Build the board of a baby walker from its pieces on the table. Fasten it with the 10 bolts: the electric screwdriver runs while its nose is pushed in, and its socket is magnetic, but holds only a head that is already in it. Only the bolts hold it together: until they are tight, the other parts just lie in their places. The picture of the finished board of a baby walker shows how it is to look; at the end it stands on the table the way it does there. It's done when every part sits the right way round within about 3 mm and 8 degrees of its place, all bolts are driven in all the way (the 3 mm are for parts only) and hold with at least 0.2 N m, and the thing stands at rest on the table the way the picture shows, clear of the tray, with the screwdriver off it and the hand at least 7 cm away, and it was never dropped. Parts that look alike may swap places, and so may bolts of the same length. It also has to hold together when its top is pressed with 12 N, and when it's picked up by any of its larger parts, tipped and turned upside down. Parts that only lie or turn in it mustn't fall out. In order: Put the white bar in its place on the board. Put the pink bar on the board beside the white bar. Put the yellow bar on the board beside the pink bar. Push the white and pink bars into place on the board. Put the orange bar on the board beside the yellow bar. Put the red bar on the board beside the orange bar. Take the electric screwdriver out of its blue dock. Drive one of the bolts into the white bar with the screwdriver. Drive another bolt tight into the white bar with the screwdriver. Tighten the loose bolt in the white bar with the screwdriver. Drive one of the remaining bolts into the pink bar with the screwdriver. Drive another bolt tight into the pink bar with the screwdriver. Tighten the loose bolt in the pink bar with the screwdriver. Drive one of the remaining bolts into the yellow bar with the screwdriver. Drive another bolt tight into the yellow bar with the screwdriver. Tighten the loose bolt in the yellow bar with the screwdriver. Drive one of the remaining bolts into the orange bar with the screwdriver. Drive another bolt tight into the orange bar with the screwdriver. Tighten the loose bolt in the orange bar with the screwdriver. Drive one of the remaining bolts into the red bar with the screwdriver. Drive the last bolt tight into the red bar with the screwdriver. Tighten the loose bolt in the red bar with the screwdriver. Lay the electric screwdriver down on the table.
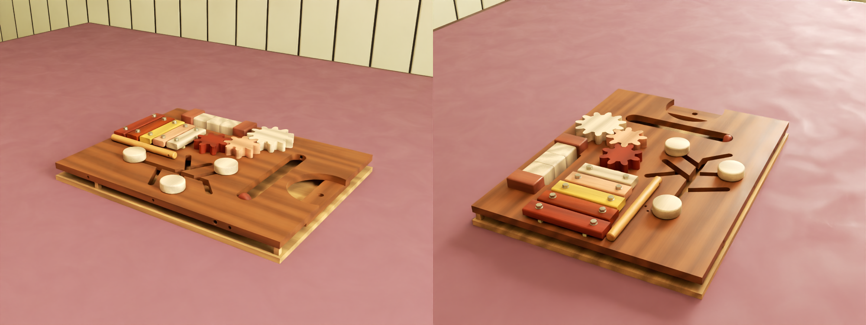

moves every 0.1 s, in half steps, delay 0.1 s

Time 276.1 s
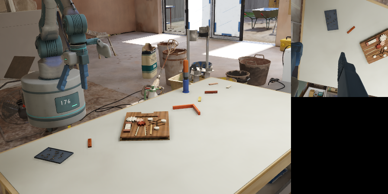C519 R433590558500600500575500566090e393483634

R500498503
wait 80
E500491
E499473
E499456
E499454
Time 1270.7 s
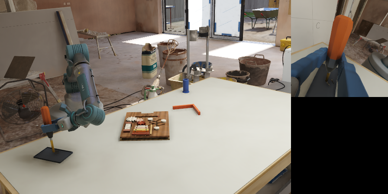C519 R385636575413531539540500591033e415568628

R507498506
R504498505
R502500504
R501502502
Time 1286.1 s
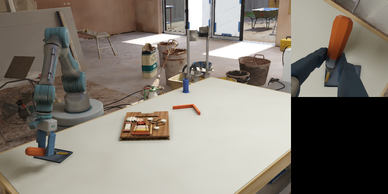C519 R384656545487597480418500557033e390548641

R505502507503500498500
R506504505505500497500
R505506504507500495500
R503504505505500494500
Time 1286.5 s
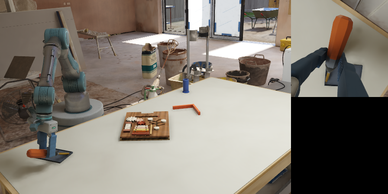C519 R385658545489598484417500556033e390549640

R501508504507502493500
R498518501514502488500
R499526498520502484500
R500528500520502484500
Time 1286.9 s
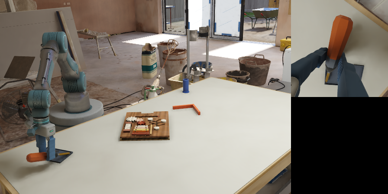C519 R384662545497600496417500556033e388556633

R501520502514502488500
hold
hold
hold
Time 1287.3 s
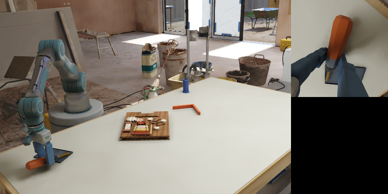C519 R384665545503600503417501556033e386560630

hold
hold
R502500503
R503500505498502501500
R503500505
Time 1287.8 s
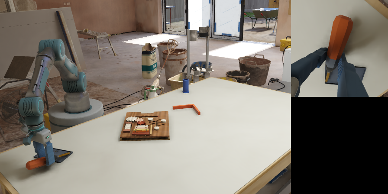C519 R384665545503600503417501556033e386560629

R503500505
R504500507
hold
hold
R504498507
